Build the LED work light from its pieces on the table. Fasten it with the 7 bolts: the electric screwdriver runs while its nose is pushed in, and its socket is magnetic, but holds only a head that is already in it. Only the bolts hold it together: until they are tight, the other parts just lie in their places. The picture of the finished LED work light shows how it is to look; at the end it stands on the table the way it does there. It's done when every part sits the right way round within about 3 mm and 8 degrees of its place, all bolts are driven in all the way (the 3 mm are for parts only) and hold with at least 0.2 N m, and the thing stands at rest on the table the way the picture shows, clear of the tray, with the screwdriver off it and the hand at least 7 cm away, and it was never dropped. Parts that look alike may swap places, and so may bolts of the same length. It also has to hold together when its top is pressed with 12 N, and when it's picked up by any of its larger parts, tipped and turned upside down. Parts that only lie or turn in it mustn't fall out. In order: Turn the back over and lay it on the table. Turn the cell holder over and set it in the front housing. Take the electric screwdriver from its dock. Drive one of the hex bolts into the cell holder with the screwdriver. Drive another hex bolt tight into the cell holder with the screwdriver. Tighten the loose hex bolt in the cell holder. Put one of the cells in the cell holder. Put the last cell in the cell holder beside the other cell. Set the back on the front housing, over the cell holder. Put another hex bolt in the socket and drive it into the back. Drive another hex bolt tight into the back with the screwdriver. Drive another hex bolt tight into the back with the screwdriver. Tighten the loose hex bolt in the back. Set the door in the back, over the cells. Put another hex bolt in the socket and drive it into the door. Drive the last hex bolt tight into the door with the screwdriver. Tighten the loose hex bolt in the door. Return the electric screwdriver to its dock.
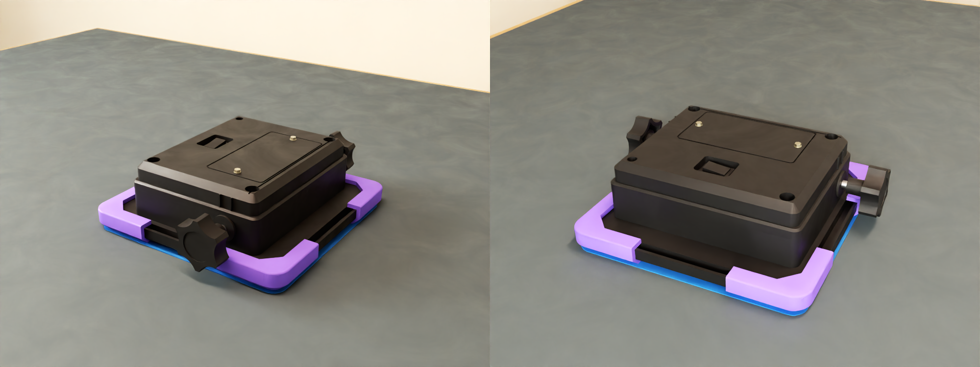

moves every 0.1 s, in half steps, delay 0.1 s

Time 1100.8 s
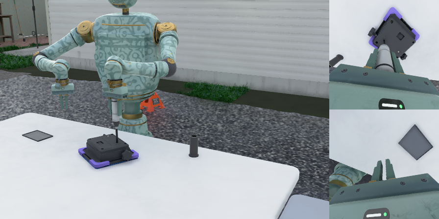C517 R362646743501600500402501478011e318589800 L441630665499600498416500554034e499585708

hold
L504504503
L504502503
L504502503
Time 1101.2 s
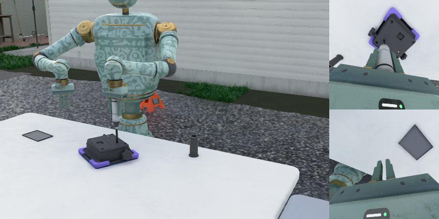C517 R362646743501600500402501478011e318589800 L441630664499600498416500554034e499585708

hold
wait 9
L502506502
L502510502
L502512502
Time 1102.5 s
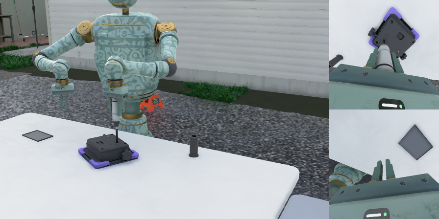C517 R362646743501600500402501478011e318589800 L441630664499600498416500554034e499585708

L500510500
hold
hold
hold
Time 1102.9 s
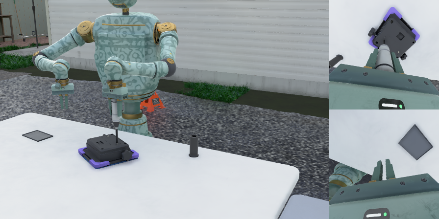C517 R362646743500600500402500478011e318589800 L440631664499600499416500554034e498585708

L502506502
hold
hold
hold
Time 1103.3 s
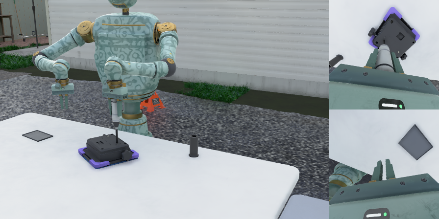C517 R362646743501600500402501478011e318589800 L440631664499600498416500554034e498585708

L504508503
hold
hold
hold
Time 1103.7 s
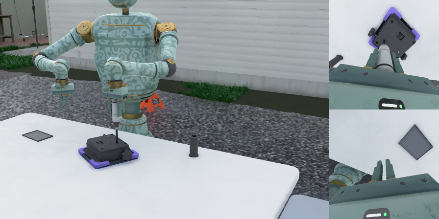C517 R362646743501600500402500478011e318589800 L441631664499600498416500554034e499585708

L502508500
hold
L502508502
hold
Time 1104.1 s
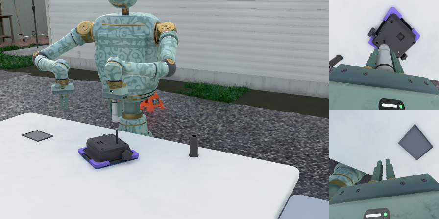C517 R362646743500600500402500478011e318589800 L441631664499600499416500554034e498585708

L504510503
hold
L502508502
hold
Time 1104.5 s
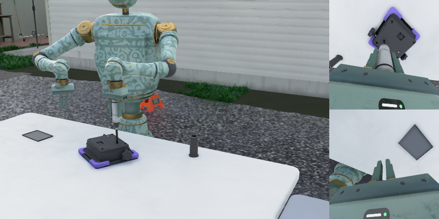C517 R362646743501600500402500478011e318589800 L441632664499600498416500554034e499586708

hold
hold
hold
hold
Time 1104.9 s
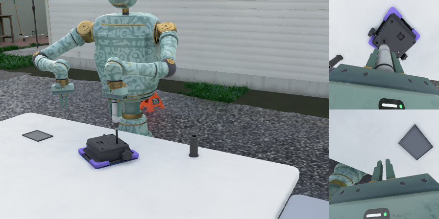C517 R362646743500600500402500478011e318589800 L441631664499600498416500554034e499586708

hold
hold
hold
hold
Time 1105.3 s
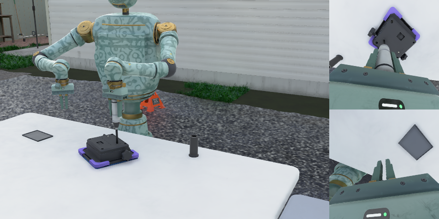C517 R362646743501600500402500478011e318589800 L441631664499600498416500554034e499586708

hold
hold
hold
hold
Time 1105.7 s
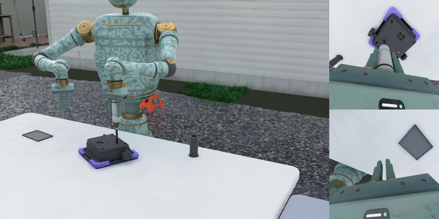C517 R362646743500600500402500478011e318589800 L441631664499600498416500554034e499586708

L502502502
L502492500
L502478502
L501462504
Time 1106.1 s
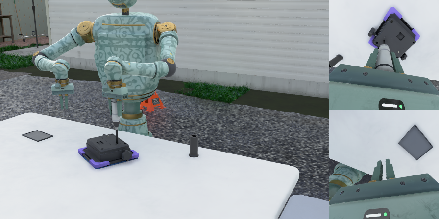C517 R362646743501600500402501478011e318590800 L441630664499600498416500554034e499585708

L487458524
L467472546
L457488565e487508504
Re504508501 L451492574
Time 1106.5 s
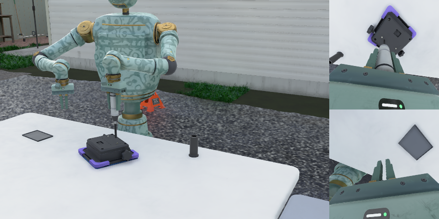C517 R362646743500600500402500478011e318589800 L437624671499600498416500554034e498583707

L454498572
L461502559
R500498500500500502500 L474510539
L489516521
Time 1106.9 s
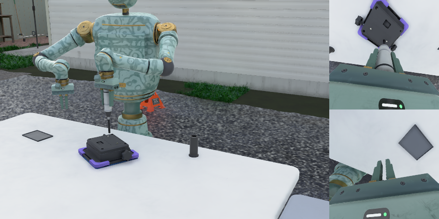C517 R362646743500600500402501478011e318590800 L428624684499600499416500554034e495585708

L499514508
hold
hold
hold
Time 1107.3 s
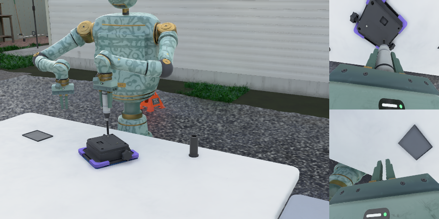C517 R362646743500600500402500478011e318590800 L427627686499600499416500554034e495586709

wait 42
L500500500
L500506500
L500510502
L499510504
L500508502
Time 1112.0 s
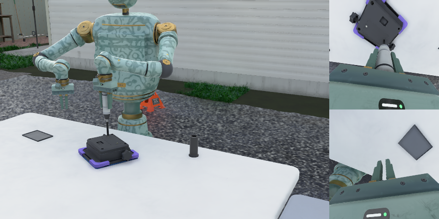C517 R362646743500600500402500478011e318590800 L427629686499600499416500554034e495587709

L500504500
L500506500
L502510500
L502510502
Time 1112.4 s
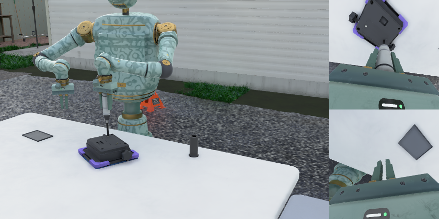C517 R362646743500600500402500478011e318590800 L427630686500600499416500554034e494588710

L502510502
hold
hold
hold
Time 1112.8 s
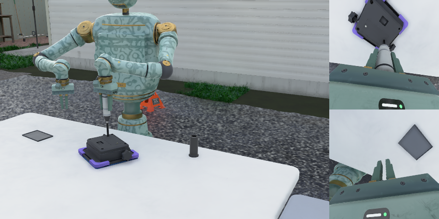C517 R362646743500600500402500478011e318590800 L427631686499600499416500554034e495588710

L500508500
hold
L500508502
hold
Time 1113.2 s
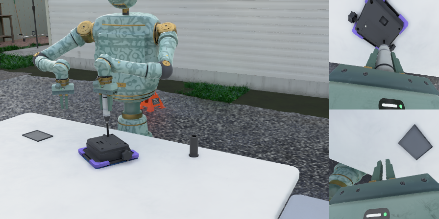C517 R362646743500600500402500478011e318590800 L427631686500600499416500554034e494588710

hold
hold
hold
hold
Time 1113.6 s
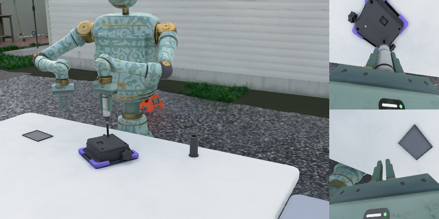C517 R362646743500600500402500478011e318590800 L427631686500600499416500554034e494588710

hold
L500508502
hold
hold
